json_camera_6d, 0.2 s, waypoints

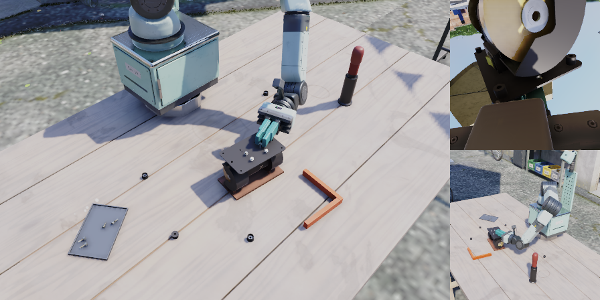R 96 -28 1002, -46 63 -62, 89 32 -33, 8. Camera 814, -1 -71 -71
{"arm": {"position": [0.096, -0.028, 1.002], "rotation": [0.003, 0.705, 0.709, 0.888, 0.325, -0.327], "gripper": 0.008}}

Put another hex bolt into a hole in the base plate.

{"arm": {"position": [0.096, -0.027, 1.004], "rotation": [0.004, 0.705, 0.709, 0.888, 0.324, -0.327], "gripper": 0.000}}
